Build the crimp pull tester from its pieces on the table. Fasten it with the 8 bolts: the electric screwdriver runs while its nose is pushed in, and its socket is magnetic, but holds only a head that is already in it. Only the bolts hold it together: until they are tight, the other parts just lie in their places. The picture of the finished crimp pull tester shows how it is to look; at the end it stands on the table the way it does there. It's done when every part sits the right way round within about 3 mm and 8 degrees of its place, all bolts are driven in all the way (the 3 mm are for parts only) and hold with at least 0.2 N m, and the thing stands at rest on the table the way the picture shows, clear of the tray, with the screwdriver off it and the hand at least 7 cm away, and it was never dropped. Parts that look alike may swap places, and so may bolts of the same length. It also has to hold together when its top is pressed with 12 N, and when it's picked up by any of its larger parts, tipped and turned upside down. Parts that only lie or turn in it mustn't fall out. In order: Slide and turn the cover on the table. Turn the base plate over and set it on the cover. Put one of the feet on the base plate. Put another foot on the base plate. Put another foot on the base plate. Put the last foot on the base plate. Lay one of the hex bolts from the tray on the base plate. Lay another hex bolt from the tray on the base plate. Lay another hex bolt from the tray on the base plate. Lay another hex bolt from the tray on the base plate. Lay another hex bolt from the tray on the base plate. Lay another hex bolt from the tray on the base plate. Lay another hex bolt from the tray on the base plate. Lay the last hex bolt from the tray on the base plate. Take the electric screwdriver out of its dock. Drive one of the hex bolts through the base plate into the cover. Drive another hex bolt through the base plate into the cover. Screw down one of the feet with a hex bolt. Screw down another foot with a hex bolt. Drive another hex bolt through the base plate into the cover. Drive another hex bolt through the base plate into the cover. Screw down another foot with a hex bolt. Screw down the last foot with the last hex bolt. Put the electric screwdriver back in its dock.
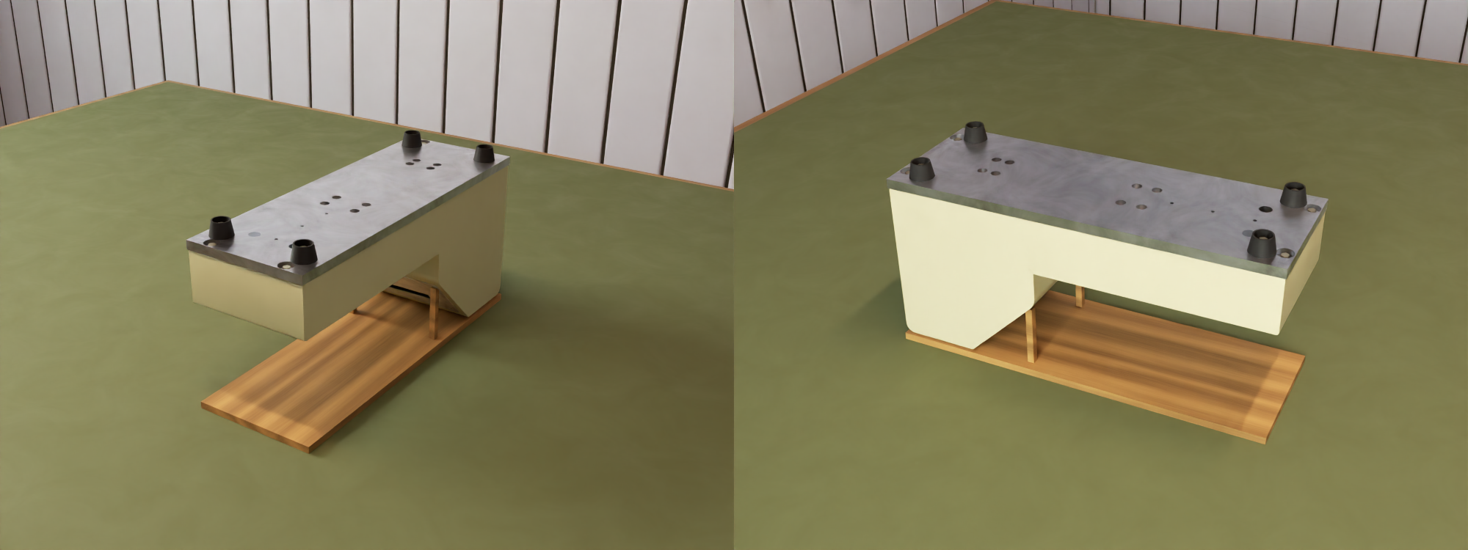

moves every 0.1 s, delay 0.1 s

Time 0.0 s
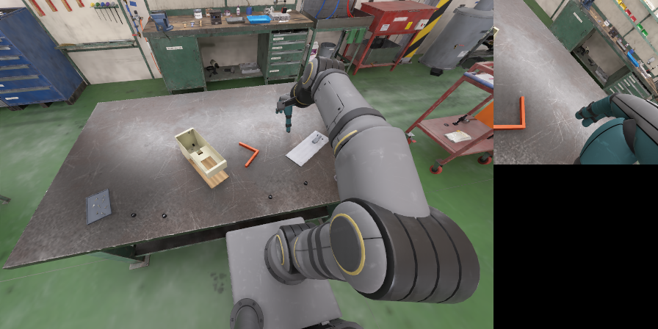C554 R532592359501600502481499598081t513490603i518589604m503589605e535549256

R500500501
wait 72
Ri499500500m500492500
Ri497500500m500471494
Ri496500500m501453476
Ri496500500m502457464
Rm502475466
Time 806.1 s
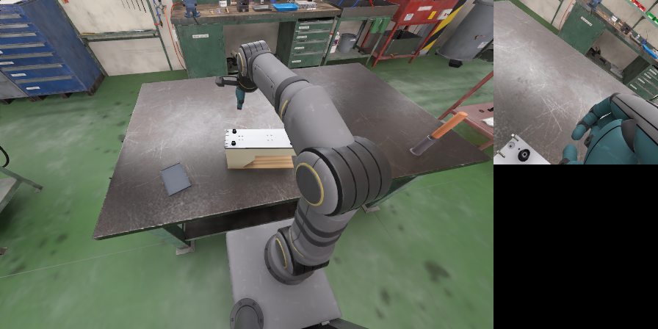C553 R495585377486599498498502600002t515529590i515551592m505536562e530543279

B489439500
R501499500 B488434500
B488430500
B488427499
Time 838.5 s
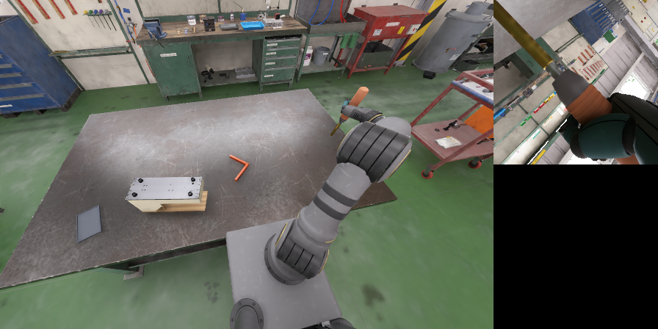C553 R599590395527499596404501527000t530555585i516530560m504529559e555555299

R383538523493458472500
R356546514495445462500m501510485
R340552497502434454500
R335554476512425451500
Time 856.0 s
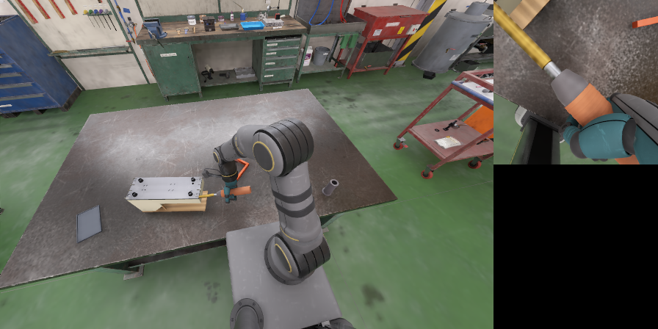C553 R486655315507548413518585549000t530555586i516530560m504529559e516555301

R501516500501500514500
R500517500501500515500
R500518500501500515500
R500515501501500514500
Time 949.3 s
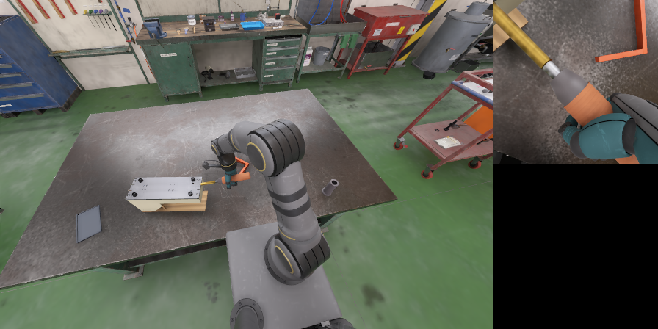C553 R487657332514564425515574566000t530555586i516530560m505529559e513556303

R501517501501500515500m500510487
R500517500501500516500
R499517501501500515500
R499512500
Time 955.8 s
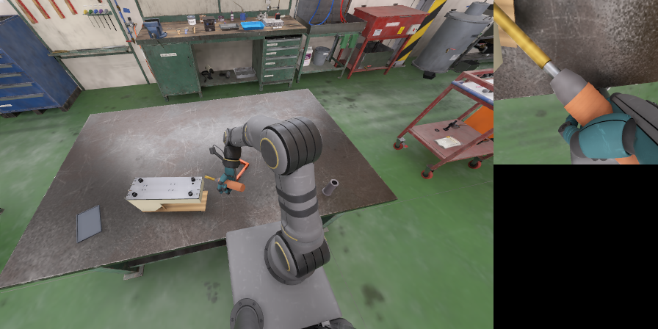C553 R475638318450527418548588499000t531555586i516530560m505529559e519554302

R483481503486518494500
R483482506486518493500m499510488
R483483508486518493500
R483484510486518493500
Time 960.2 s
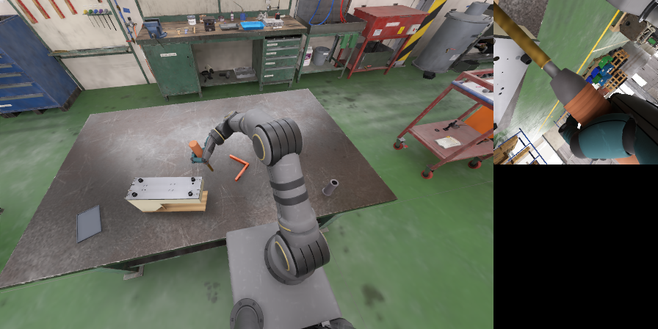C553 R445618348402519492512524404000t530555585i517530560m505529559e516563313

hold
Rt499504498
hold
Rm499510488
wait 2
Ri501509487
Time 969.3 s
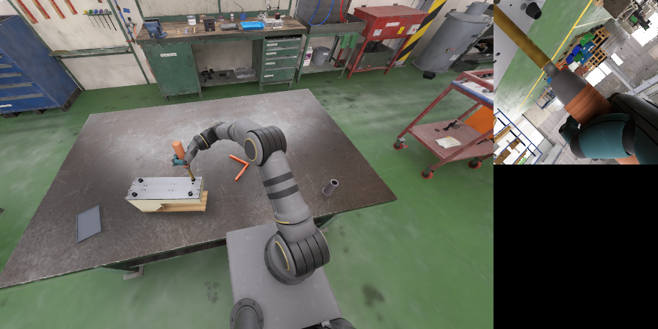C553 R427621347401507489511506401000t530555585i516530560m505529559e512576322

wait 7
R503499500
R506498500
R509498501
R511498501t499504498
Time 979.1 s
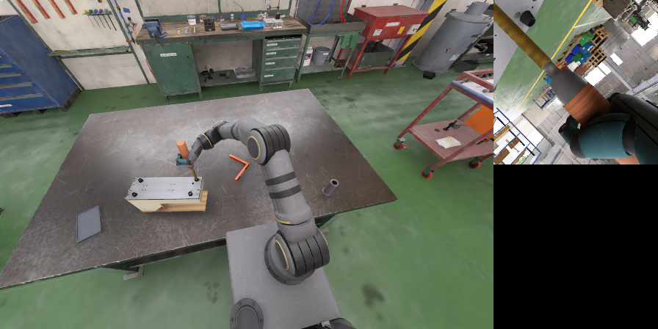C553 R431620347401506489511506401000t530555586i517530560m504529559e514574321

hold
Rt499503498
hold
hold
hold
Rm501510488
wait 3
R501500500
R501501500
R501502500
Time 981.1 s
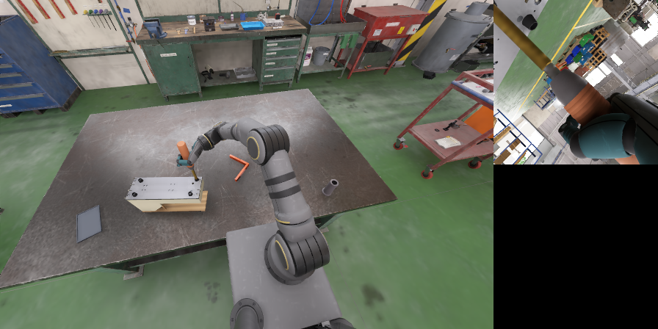C553 R431622347401507489511506401000t530555585i517530560m504529559e513575322

hold
Rm501510488
Rt498504498
R501502500
R501502501
hold
R501501501
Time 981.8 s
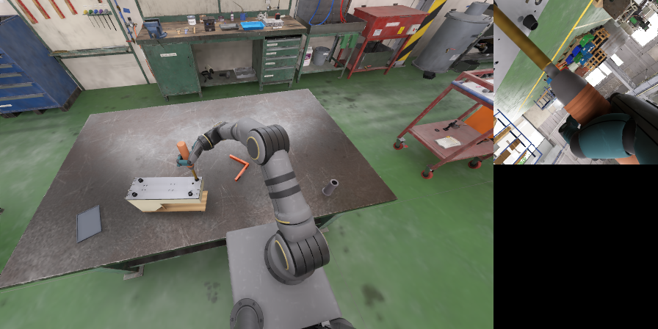C553 R431622347401507489511506401000t530555585i516530560m505529559e513575322

R500501500
hold
R500502499
hold
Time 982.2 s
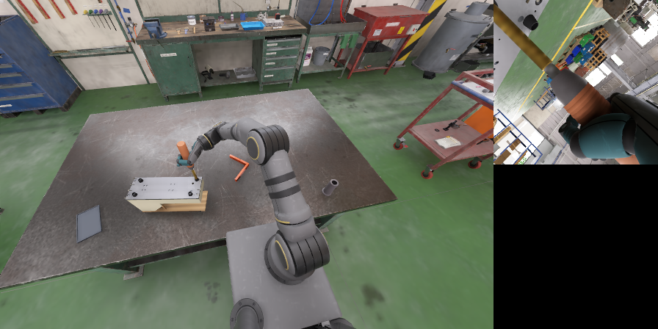C553 R431622348401507489511506401000t530555585i517530560m505529559e513575322

R502502500
R502501500
hold
R502501500
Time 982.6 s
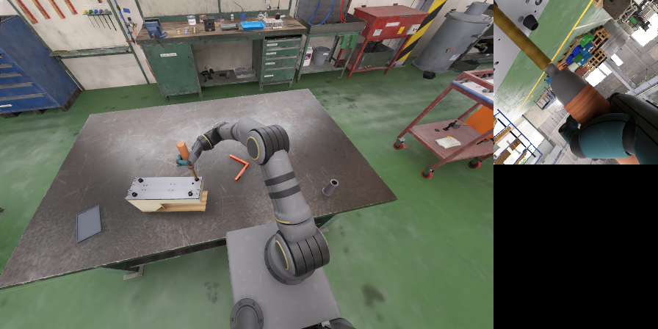C553 R431622347401507489511506401000t530555585i516530560m505529559e513575322

R502502501
hold
hold
hold
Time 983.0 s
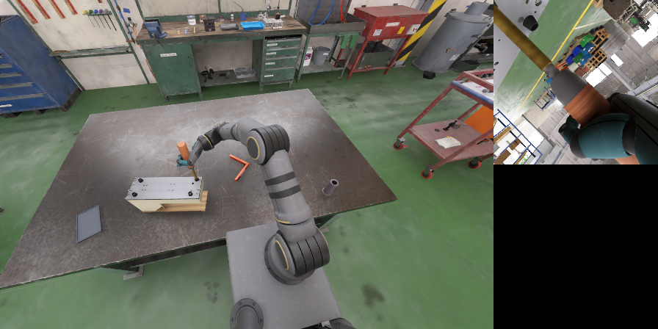C553 R431622347401507489511506401000t530555585i516530560m505529559e513575322

hold
hold
R500502500
hold
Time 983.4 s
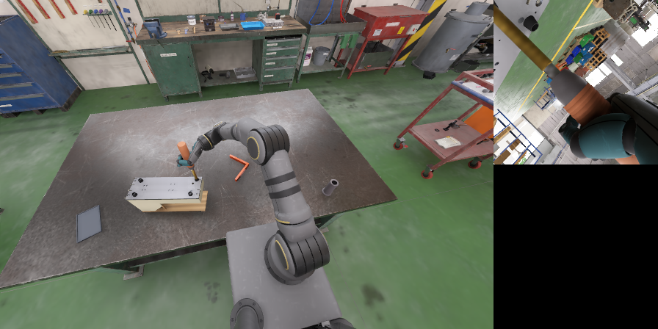C553 R431622347401507489511506401000t530555585i516530560m505529559e513575322

hold
hold
hold
hold
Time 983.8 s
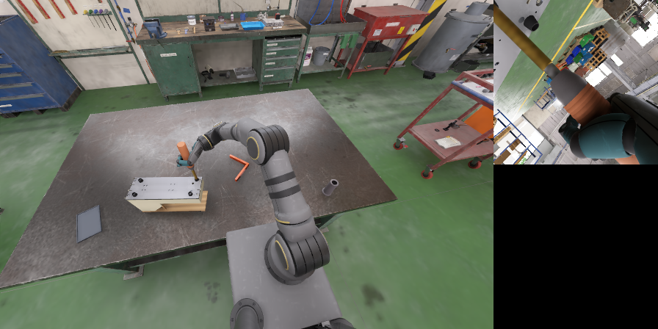C553 R431622347401507489511506401000t530555585i516530560m505529559e513575322

hold
hold
hold
hold
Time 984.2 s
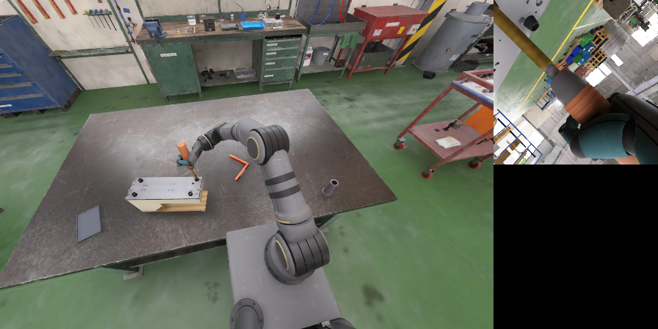C553 R431622347401507489511506401000t530555585i516530560m505529559e513575322

R501502501m500510488
hold
hold
R501502500
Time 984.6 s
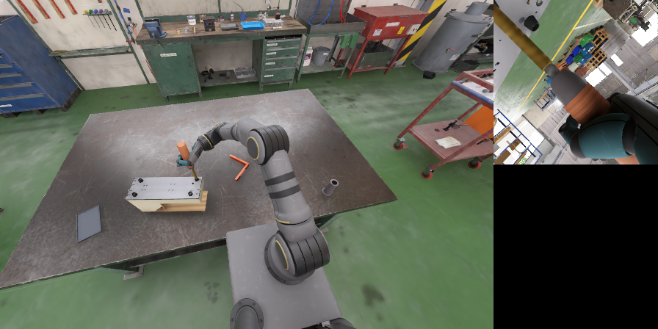C553 R431622348401507489511506401000t530555585i516530560m505529559e513575322

hold
hold
hold
hold
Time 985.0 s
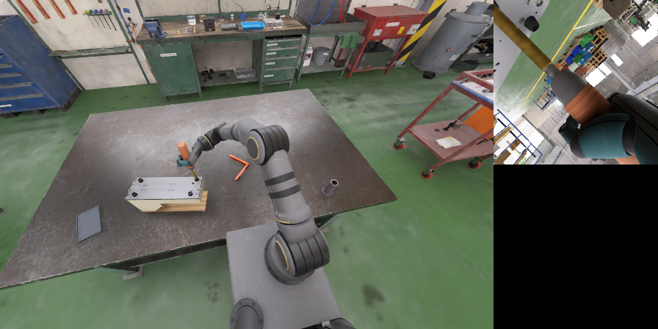C553 R431622347401507489511506401000t530555585i516530560m505529559e513575322

hold
R501502501
hold
hold
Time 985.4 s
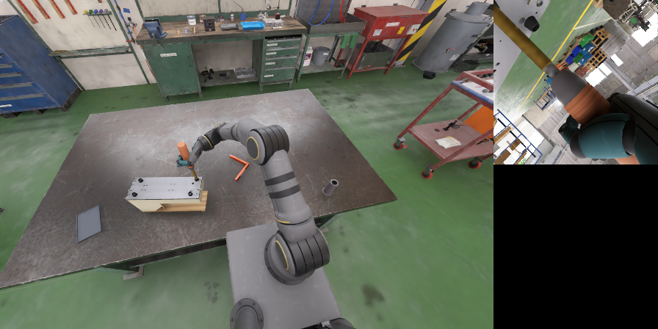C553 R431622347401507489511506401000t530555585i516530560m505529559e513575322

R501502500
hold
hold
hold
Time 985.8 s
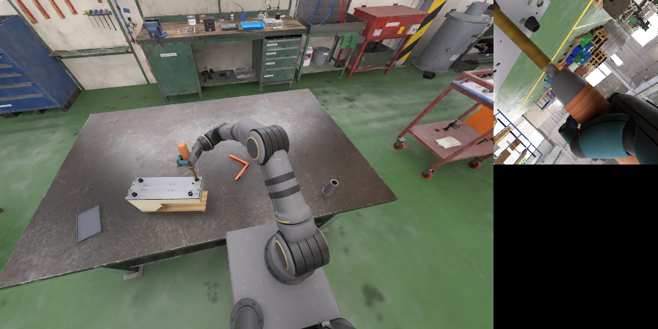C553 R431623347401507489511506401000t530555585i516530560m505529559e513575322

hold
R501502500
hold
hold
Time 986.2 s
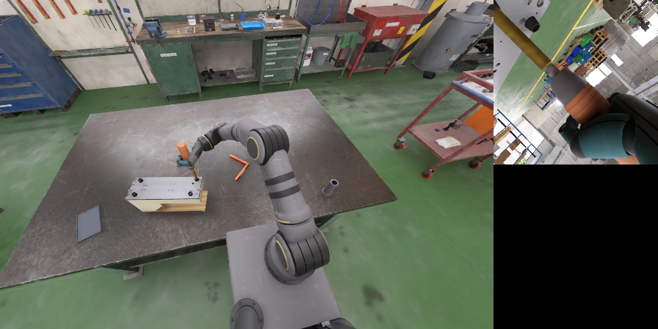C553 R431623347401507489511506401000t530555585i516530560m505529559e513575322

R501502501
hold
hold
R501503500
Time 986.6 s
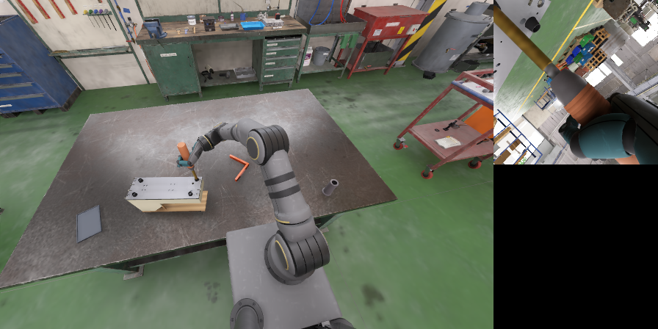C553 R431623347401507489511506401000t530555585i516530560m505529559e513575322

hold
R501502500
hold
hold
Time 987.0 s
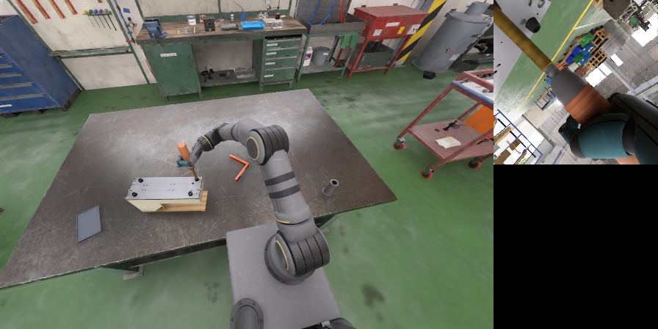C553 R431623347401507489511506401000t530555585i516530560m505529559e513575322

hold
hold
hold
hold
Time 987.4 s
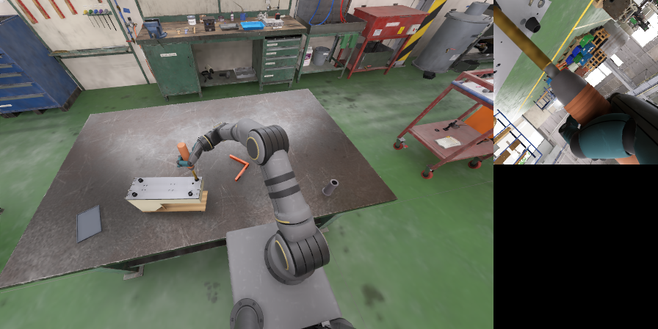C553 R431623347401507489512506401000t530555586i516530560m504529559e513575322

hold
Re512504507
R501500501
R502497501
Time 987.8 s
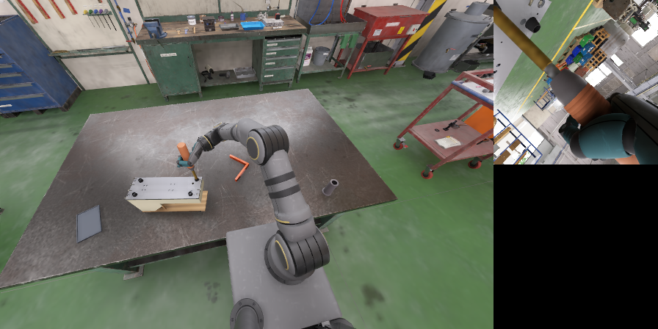C553 R431623347401507489511506401000t530555586i516530560m505529559e514575322

R502492501
R502486500
R501480500
R502478500
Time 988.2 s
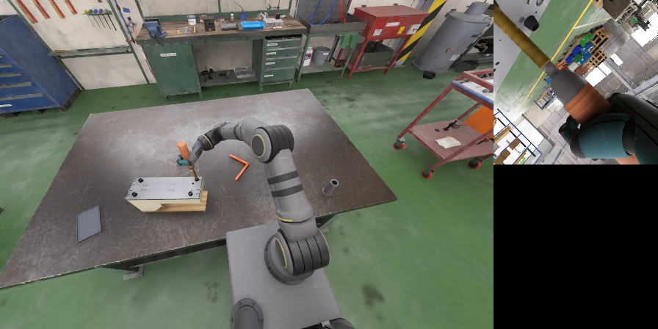C553 R431621347401507489511506401000t530555586i516530560m505529559e517575323

R501482500
R501488500
hold
hold
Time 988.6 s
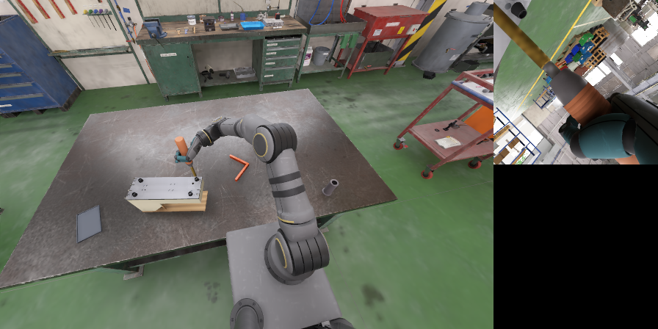C553 R431616347401507489511506401000t530555586i516530560m505529559e517573322

Ri502508485
hold
hold
Rm500510487
hold
hold
hold
hold
hold
hold
hold
hold
Ri501508486
hold
hold
hold
hold
hold
hold
hold
hold
Ri502508486m500510488
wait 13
R502499497502498501500
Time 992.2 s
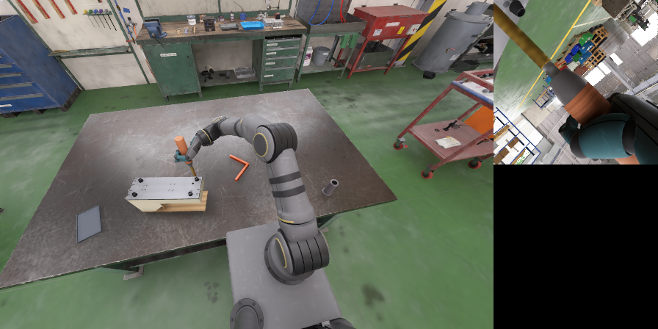C553 R431615347401507489511506401000t530555586i517530560m505529559e517572322

R504499492505494503500
R508499485508489505500
R511499481511485506500
R513499479512482507500
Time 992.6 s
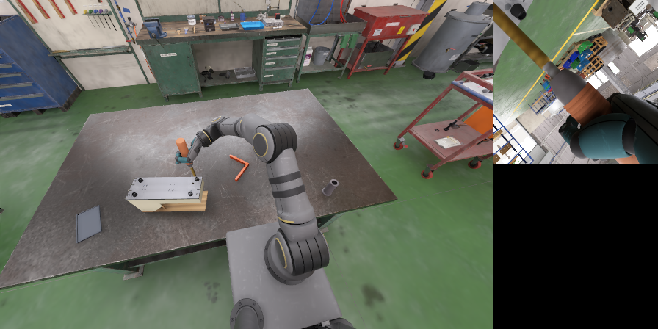C553 R433615344402503482518512402000t530555586i517530560m505529559e517572321

R514500479513481508500
R515501480513481508500
R515502480513481508500
R516503481513481508500
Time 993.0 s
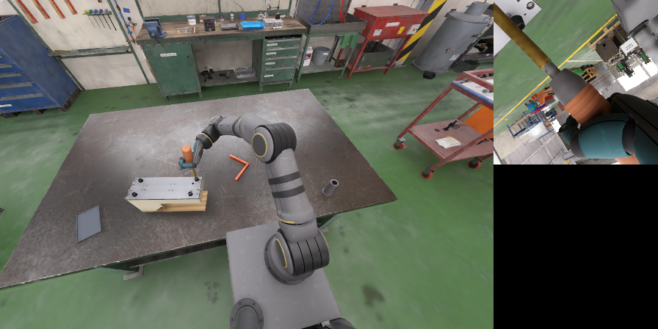C553 R438615336408498461537530412000t530555586i517530560m505529559e516572321

R517504483513481508500
R518505484513482508500
R518506485513482508500
R519507486513481508500
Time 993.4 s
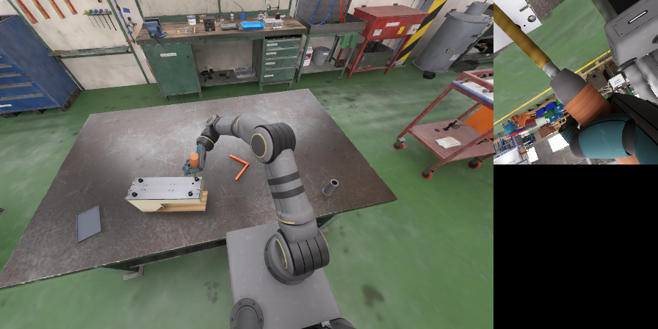C553 R444617330418497442550546427000t530555586i517530560m505529559e516571320

R519508488513481508500
R519509490513481508500
R519509491513481508500
R520510492513481508500
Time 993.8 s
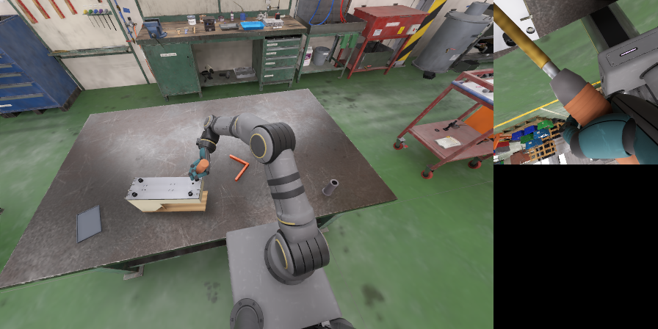C553 R449620326431498428558559443000t530555586i517530560m505529559e515571320

R520511493513481508500
R520512495513482508500
R520513497514482508500
R520513498514482508500
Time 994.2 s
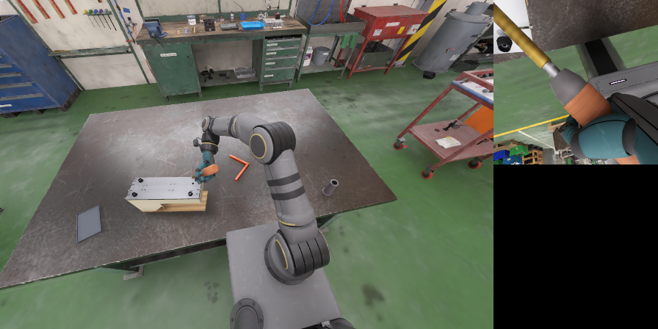C553 R456624323447503415561571465000t530555586i517530560m505529559e515569319

R519514499514481508500
R519514501513481508500
R518514503513481508500
R517514505514482508500
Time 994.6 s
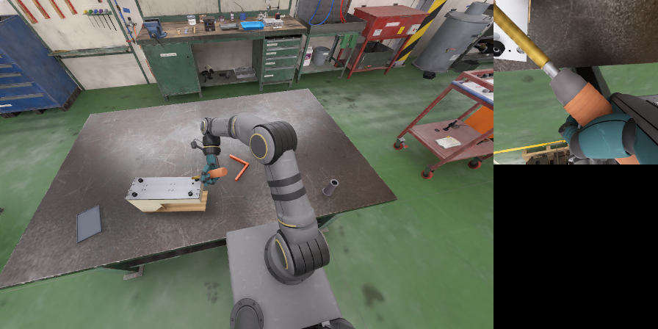C553 R463629323465512407558580488000t530555586i517530560m505529559e515568317

R515515505514482508500
R514516507514482508500
R514516508514481509500
R513515510514481509500
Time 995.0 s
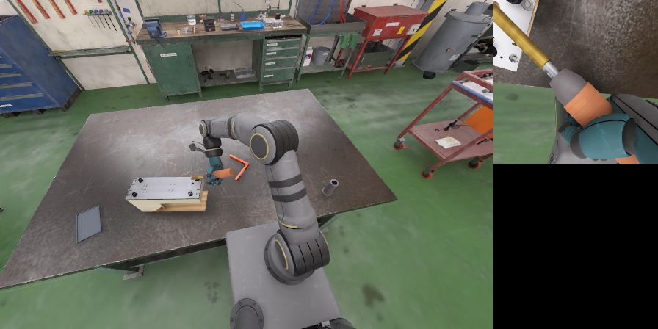C553 R468635325483523404550586512000t530555586i517530560m505529559e515566316

R513514511514481509500
R512514513514482508500
R511514514514482508500
R508513515513484508500
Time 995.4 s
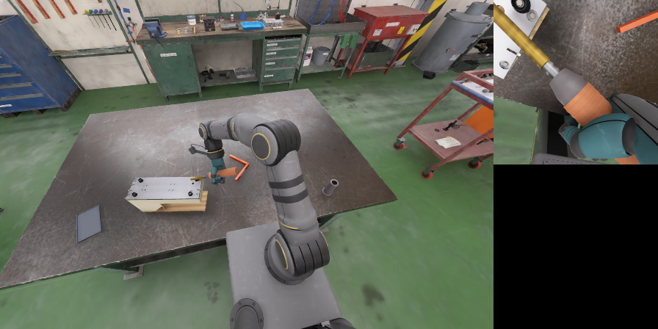C553 R473641328500536407536587534000t530555586i517530560m504529559e516565314

R506510513511486507500
R504506509507490505500m501511488
R503503505
hold
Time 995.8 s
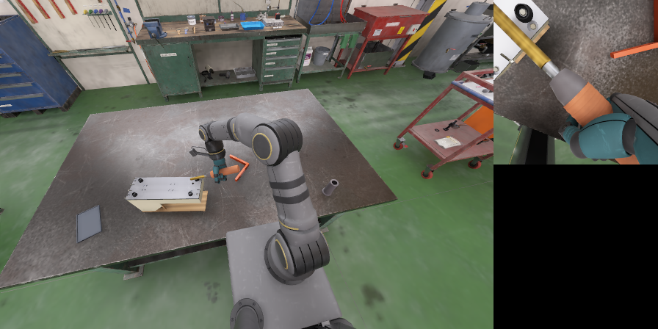C553 R475645332510546412524585547000t530555585i517530560m505529559e516564313

R501500501502499500500
hold
hold
hold
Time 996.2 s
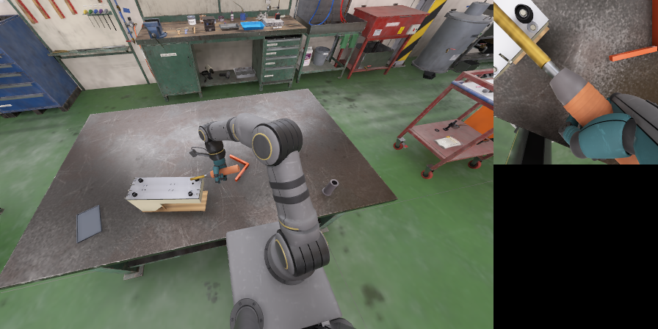C553 R475645333512548413523584549000t530555585i517530560m505529559e516563313

Rm500510488
hold
hold
R501498500500500501500
hold
hold
R501499501m499510488
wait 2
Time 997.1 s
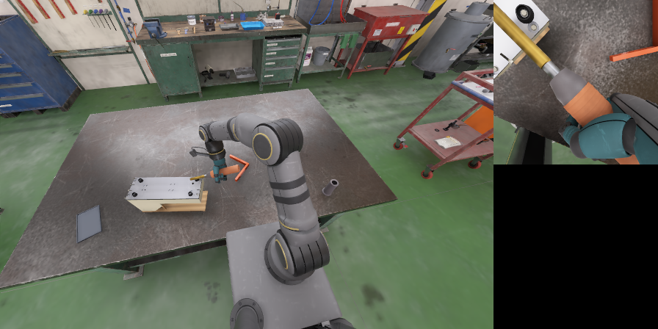C553 R476645333511547413523584549000t530555586i517530560m504529559e516563313

hold
hold
hold
hold
Rm501510488
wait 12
Rm500510488
hold
hold
hold
hold
Ri501509487
hold
R502500498
R508503490
R514507482501500501500
R520510474
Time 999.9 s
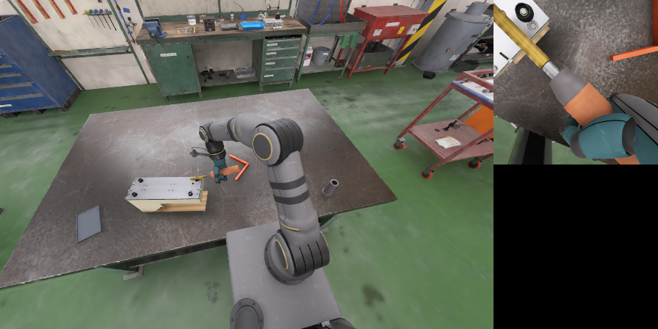C553 R477646331511547413523584549000t530555585i516530560m505529559e517562312

R521513472
R518514477501500501500i502508486
R512513485
R507508493
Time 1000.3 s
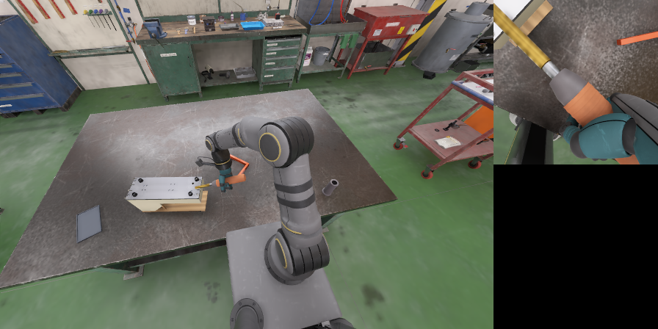C553 R482649323511548413522584549000t530555585i516530560m505529559e520558309

Rm499510488
hold
hold
hold
